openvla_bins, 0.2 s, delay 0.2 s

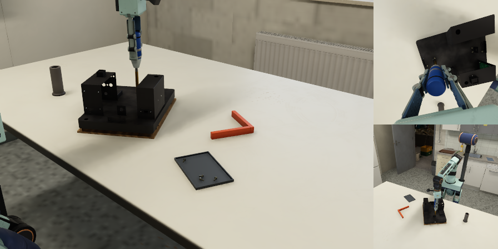R -166 -236 1291, 0 91 42, -18 42 -89, 36. Base. Camera 514, 0 -91 -42

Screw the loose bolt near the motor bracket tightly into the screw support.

128 129 129 128 128 128 2 128 128 128
